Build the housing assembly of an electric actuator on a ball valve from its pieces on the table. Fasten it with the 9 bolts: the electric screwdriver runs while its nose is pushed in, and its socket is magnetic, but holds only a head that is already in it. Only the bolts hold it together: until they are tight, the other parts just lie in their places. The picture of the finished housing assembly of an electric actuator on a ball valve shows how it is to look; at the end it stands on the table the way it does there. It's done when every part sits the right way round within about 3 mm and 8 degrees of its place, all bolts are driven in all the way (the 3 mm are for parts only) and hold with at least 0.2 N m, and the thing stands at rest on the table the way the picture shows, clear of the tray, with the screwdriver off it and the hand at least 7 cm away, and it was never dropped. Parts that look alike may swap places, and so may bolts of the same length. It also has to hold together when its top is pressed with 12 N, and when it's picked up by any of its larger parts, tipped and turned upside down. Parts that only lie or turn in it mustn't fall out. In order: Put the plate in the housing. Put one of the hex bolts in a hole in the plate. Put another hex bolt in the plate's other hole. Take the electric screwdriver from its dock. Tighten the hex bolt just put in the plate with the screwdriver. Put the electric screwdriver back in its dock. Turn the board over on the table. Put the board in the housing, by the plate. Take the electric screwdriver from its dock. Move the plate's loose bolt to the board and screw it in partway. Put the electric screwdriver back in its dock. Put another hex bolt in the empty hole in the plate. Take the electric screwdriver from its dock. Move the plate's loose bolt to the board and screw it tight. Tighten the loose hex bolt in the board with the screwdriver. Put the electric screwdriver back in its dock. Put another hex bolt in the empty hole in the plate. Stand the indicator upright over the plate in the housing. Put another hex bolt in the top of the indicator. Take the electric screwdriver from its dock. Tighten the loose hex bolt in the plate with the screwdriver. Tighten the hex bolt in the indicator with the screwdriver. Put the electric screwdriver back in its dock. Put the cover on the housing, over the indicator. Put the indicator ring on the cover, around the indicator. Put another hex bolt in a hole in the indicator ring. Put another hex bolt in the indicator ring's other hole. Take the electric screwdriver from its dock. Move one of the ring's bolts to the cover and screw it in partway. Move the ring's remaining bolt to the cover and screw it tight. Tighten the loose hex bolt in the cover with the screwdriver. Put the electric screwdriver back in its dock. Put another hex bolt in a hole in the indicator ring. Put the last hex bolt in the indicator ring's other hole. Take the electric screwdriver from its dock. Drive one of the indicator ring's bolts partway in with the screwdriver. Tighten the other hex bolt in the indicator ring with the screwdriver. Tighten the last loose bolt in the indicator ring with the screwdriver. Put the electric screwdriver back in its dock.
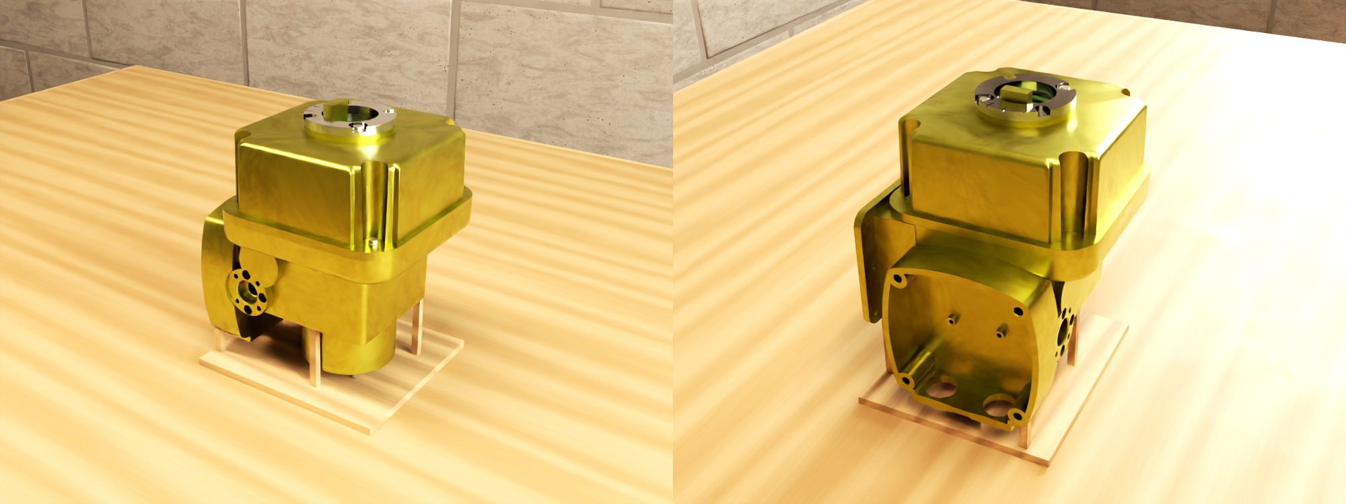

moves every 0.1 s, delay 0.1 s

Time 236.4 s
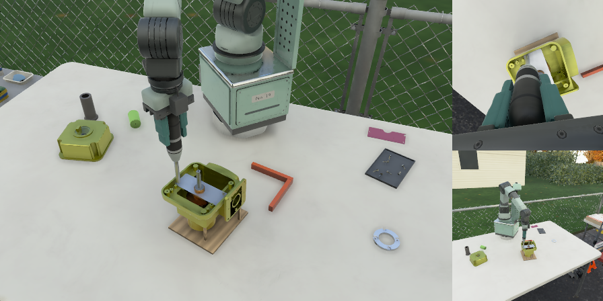C540 R469635424501600501574499567035e474534493

hold
hold
R499503500
hold
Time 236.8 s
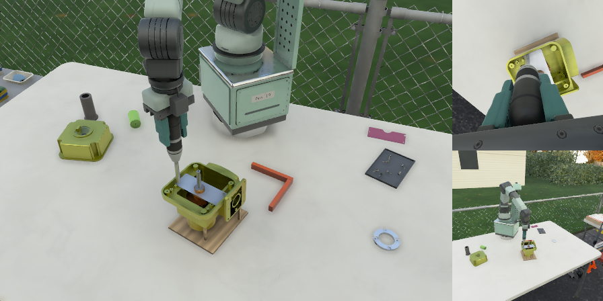C540 R469635424500600501574499567035e475534493

hold
hold
R500503500
hold
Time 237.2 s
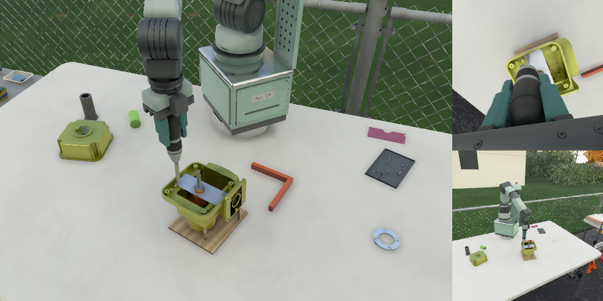C540 R469635424501600501574499567035e475534493

hold
R499503499
hold
hold
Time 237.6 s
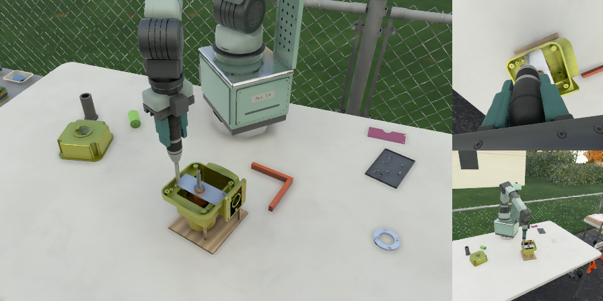C540 R469636424501600501574499567035e475534493

hold
R500503500
hold
hold
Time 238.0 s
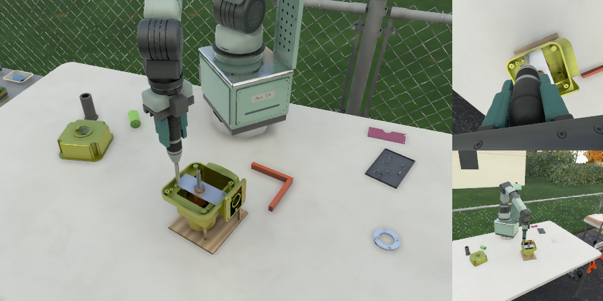C540 R469636424501600501574499567035e475534493

R499503499
hold
hold
R500503500
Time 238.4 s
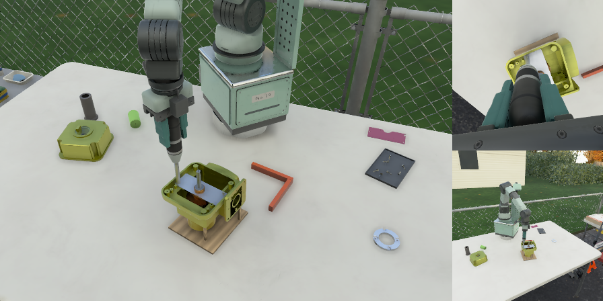C540 R469636424501600501574499567035e475534493

hold
hold
R499503499
hold
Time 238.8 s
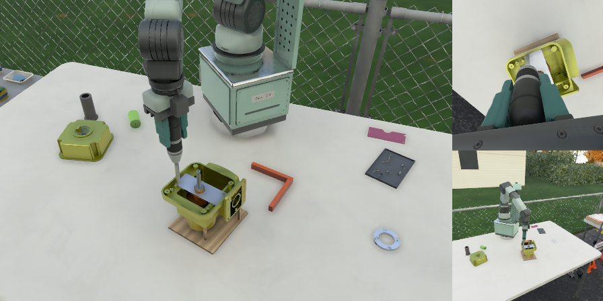C540 R469636424500600501573499568035e475534493

hold
hold
R500504500
hold
hold
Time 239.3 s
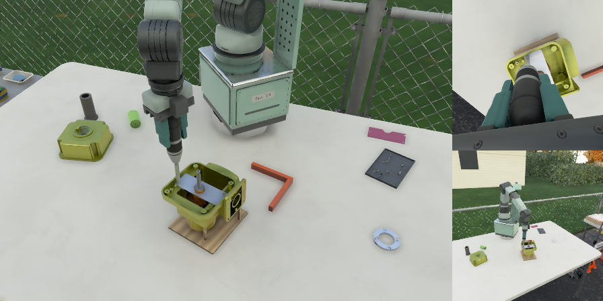C540 R469636424501600501574499568035e475535492

R499502499
hold
hold
hold
